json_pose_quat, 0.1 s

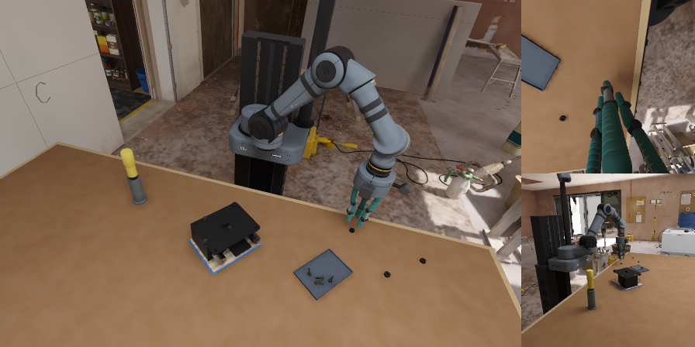R 331 413 61, 0 -1 -100, -76 -65 1, 28. Base. Camera 999 224 704, -76 -16 -63, -26 96 8
{"arm": {"position": [0.331, 0.413, 0.061], "rotation": [0.005, 0.910, -0.415, 0.000], "gripper": 0.028}, "base": [0.000, 0.000, 0.000]}

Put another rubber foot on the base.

{"arm": {"position": [0.332, 0.418, 0.037], "rotation": [0.000, 0.908, -0.420, 0.000]}}
